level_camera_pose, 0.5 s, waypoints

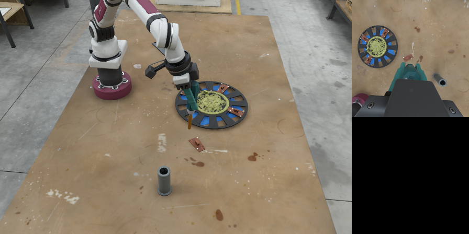R 57 554 649, 32 94 11, -5 14 -99, 28. Camera 1563, 0 69 72, 100 0 0
R514639412532594511495514401028

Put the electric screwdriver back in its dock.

R499637385527595485444502417000
